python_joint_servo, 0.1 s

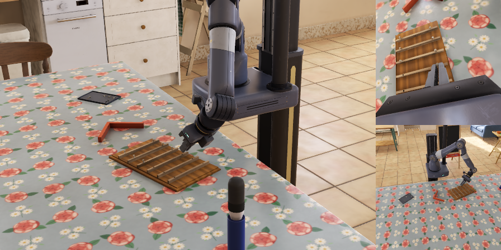R joints -58 61 80 -32 71 150, 366 279 47, 21 -63 -75, -95 -31 0, 6. Torso joints 499. Base. Camera 1001 1652 773, -39 -83 -40, -90 44 -3
arm.servo_j([-1.014, 1.065, 1.400, -0.563, 1.244, 2.609])
arm.gripper.move(0.006)
torso.move(0.499)
base.move(0.000, 0.000, 0.000)

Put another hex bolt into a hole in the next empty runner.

arm.servo_j([-1.014, 1.069, 1.401, -0.564, 1.240, 2.612])
arm.gripper.move(0.000)
